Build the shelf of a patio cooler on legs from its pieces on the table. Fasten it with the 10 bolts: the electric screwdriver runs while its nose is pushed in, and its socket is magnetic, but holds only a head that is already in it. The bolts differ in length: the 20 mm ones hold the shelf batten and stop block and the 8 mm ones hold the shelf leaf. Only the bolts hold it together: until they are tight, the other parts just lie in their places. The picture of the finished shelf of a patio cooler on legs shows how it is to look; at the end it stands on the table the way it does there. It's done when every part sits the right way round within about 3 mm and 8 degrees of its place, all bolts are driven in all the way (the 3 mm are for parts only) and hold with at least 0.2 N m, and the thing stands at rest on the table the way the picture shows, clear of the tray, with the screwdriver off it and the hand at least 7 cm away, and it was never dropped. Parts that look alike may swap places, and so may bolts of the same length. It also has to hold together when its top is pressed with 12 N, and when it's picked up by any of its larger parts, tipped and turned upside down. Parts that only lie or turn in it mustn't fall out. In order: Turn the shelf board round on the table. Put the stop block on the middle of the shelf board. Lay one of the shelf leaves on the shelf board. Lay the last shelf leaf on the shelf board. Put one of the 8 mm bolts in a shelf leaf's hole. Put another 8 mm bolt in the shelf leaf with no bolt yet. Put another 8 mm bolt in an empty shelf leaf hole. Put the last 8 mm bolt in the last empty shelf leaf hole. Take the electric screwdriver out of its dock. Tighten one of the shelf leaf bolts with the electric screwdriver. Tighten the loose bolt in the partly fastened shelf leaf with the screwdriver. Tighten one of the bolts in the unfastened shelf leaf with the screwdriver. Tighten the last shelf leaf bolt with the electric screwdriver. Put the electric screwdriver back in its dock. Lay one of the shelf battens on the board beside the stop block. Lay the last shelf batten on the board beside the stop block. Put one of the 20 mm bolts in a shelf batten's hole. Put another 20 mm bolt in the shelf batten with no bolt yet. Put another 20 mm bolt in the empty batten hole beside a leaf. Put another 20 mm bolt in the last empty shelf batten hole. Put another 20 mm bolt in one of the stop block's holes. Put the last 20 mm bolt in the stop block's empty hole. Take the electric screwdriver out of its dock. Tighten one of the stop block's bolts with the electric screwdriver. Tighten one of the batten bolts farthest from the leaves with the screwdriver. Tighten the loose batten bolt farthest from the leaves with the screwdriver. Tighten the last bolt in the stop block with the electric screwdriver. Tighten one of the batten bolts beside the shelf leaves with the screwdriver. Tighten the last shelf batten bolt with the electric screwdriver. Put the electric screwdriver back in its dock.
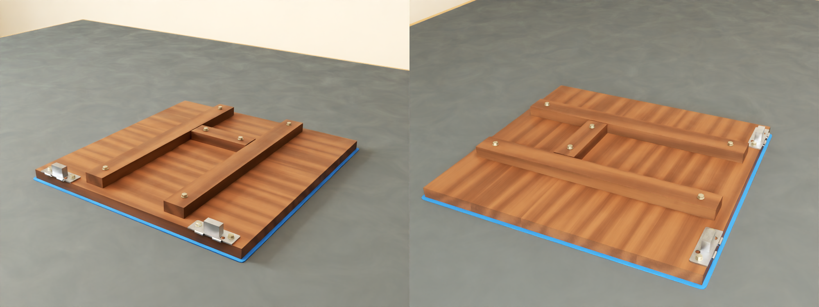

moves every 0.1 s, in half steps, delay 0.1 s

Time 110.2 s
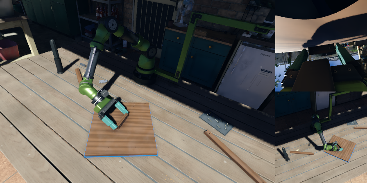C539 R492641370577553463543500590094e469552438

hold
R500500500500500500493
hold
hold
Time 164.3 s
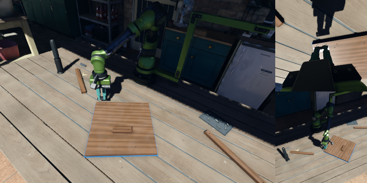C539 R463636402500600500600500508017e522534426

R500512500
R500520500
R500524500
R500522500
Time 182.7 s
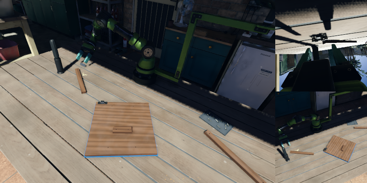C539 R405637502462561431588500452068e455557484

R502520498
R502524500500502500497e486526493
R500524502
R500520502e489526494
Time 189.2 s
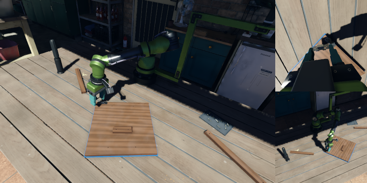C539 R460634392487599508552500585051e540556409

R555506440510472518500e545488524
R555506440508472519500e506436542
R559504437506470519500e487424545
R561504439504468520500e489448535
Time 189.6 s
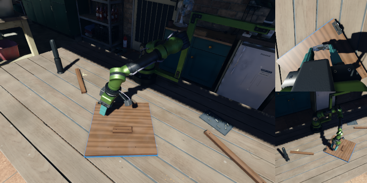C539 R473635379471595511532499595051e550553414

R560506441502470520500e494472522
R558508444502470520500e498486513
R555512450502472518500e503496505
R549516458499476516500e504502501
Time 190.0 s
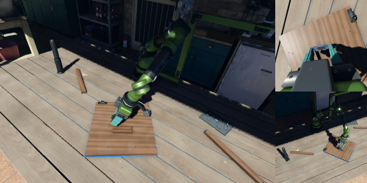C539 R486636366455589505509499600051e548545420

R540520466499478515500e505508497
R526518478500484510500e503508495
R511514494
R500510500e493500495
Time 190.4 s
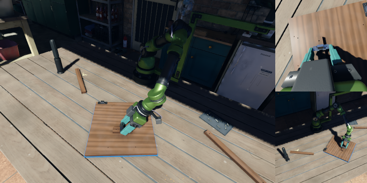C539 R495640358445584497493499600051e549547419

R498506500
R500502500e489496498
R500502500
R498502500
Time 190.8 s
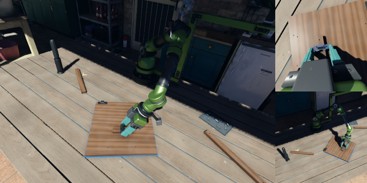C539 R495642358445584496493500600051e548547419

hold
hold
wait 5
R500500500500500500515
R500500500500500500509
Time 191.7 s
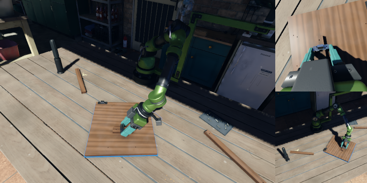C539 R495642358445584496493500600051e548547418

hold
hold
R500500500
hold
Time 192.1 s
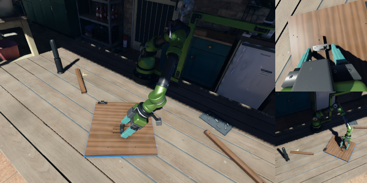C539 R495642358445583496493500600066e548547418

hold
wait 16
Re492496500
R500496500
R500490500499500496496
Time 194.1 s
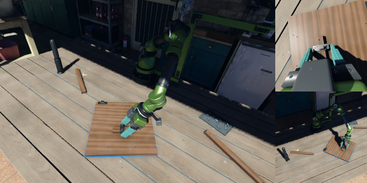C539 R495642358445583496493500600060e547546418

R500484500500500490500e469478506
R498480500503500483500
R498480500504500477496
R500484500502500471500
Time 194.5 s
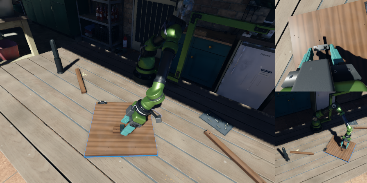C539 R495639358451587497493500600056e541542420

R498488500502500467496
R496490501502500467500
R496492501504500467496
R498494498504500469500
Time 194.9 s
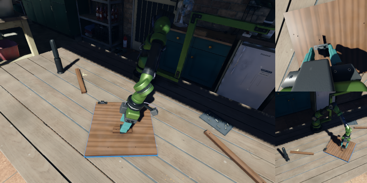C539 R494636359473596498493500600048e529538422

R498498498502500471500
R498498500501500473500
R498500500500500480500
R500500500502500487500
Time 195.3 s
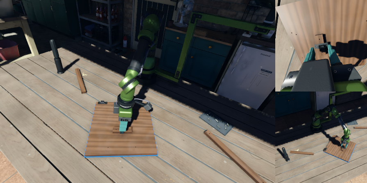C539 R494635358495600500492500600044e518537422

R500502500
hold
hold
hold
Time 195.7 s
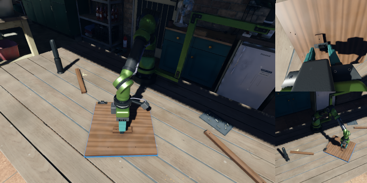C539 R494635358500600501492499600044e516538421

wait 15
R500502500500500500493
R498506500
R498512500500498500500
R498518500
R500520500500500500493
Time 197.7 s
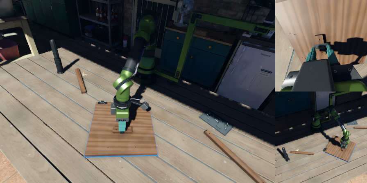C539 R493636358500600501492499600037e516539421

R500516500
R500508500
R500504500
hold
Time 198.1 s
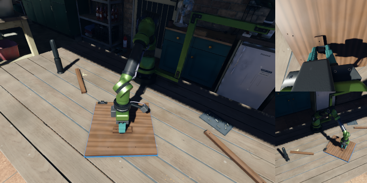C539 R493640358500600501492499600030e516540419

R500500500
R500498500500500500493
hold
hold
R500500500500500500504
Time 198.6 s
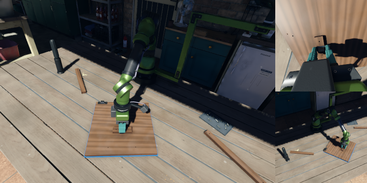C539 R493640358500600501492499600030e516540419

R500500500500500500493
hold
hold
R500500500500500500504
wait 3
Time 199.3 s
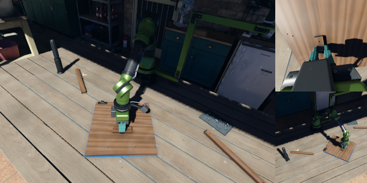C539 R493640358500600501492499600023e516540419

R500500500500500500504
hold
hold
hold
hold
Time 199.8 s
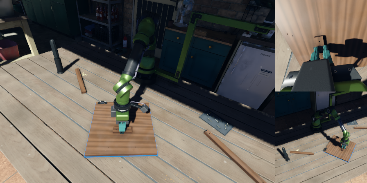C539 R493640358500600501492499600017e516540419

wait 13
R500498500
R500492500500498500500
R501484504500494500500
R504478507500490500500
R505476513500482500500
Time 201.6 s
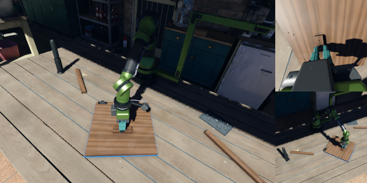C539 R494637359500600501489500599017e516539420

R508478519500476500500
R513482526500470498500
R517486533500466500500
R518488539500466500500
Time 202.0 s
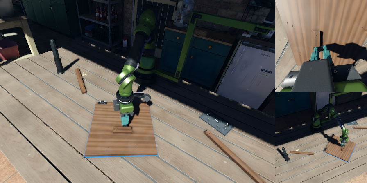C539 R496633364500600500469500595017e516534425

R522492540502466500500
R520494539502466500500
R520496539502466500500
R520496541500466500500
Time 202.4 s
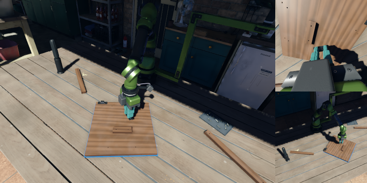C539 R500631372500600500446500584017e516529433

R520496541500466500500
R518496539500466500500
R518496541502468500500
R518498541502468500500
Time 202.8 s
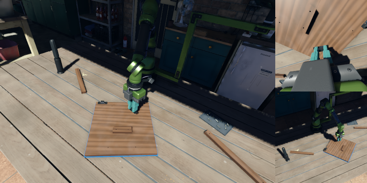C539 R505630381500600500426500567017e517525440

R518500539500466500500
R518500539500466500500
R518502541500466500500
R520502541500466500500
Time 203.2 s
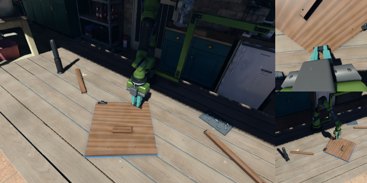C539 R509630390500600500411500546017e518521447

R520502541502468500500
R520502541502466500500
R520504539500466500500
R519508535500466498500
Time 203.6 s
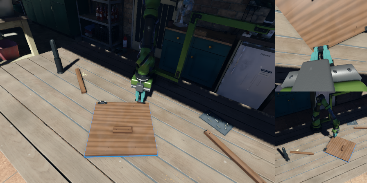C539 R513631399500600500402500522017e519519453

R519512533502468498500
R515514526502472500500
R510514518500476500500
R507514513500484500500
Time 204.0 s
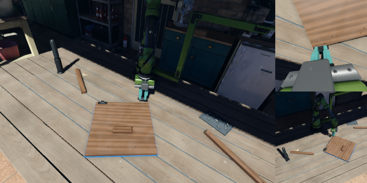C539 R517634405500600500400500499017e520518457

R504512507500492500500
R500508502500496500500
R500502500
hold
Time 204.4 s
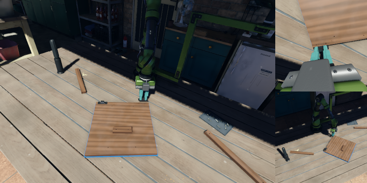C539 R518636407500600500400500492017e520518456

hold
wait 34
R500504500
R500508500
R500514502
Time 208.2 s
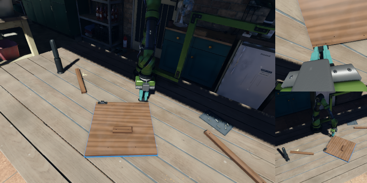C539 R518636407500600500400500492017e520518456

R500522502
R500524502
R500522502
R500518500
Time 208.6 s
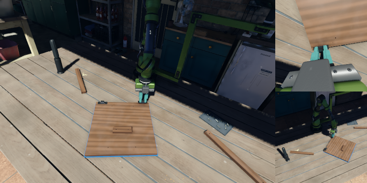C539 R518641407500600500400500492017e519520452

R500512498
hold
R500504500
hold
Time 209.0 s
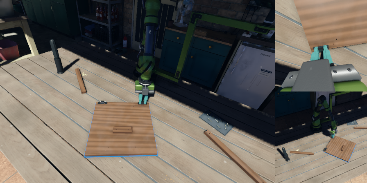C539 R518643407500600500400500493017e519520450

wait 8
R500498500
R500498500500500500515
R500498500500500500510
hold
hold
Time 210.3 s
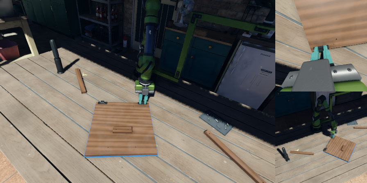C539 R518643407500600500400500493017e519520450

hold
hold
R500498500
R500494500
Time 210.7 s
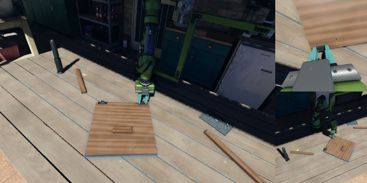C539 R518643407500600500400500492027e519520450

R500484500500500500517
R500474500
R500472498
R500478500
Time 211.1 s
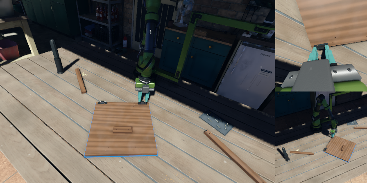C539 R518639407500600500400500493027e519519453

R500486500
R500494500
R500498500
hold
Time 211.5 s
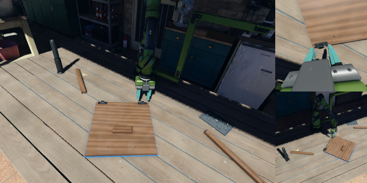C539 R518636407500600500400500492044e520518456

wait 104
R500496500
R502492500500500500493
R512484498502498502500
R526476497506496501500
